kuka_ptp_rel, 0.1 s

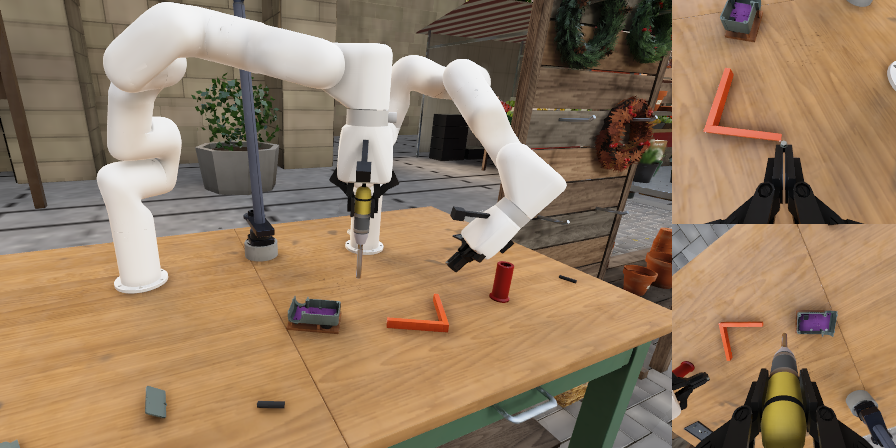R joints 34 21 19 82 -7 78 83, 441 106 278, 0 0 -100, -49 -87 0, 31. L joints -50 18 31 120 17 74 -138, 441 374 111, -30 -55 -78, -92 39 8, 2. Camera 1054 -230 480, -86 39 -33, 41 91 3

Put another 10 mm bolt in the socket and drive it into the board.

R: GRIP(0.0)
L: PTP_REL {A1 1.08, A2 2.88, A3 0.98, A4 -1.70, A5 1.71, A6 1.30, A7 0.14}
L: GRIP(0.0)
